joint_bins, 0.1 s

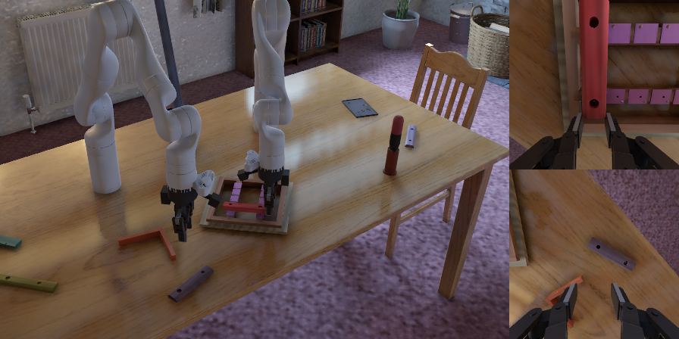R joints -2 35 -3 89 2 57 43, 561 -327 151, 0 0 -100, 71 -71 0, 48. L joints 38 50 3 76 -3 54 99, 524 -15 68, 1 0 -100, -72 69 -1, 31. Camera 1621 -916 1126, -66 51 -55, 60 80 2

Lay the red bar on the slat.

128 128 128 128 128 128 128 144 127 129 127 128 129 127 130 0
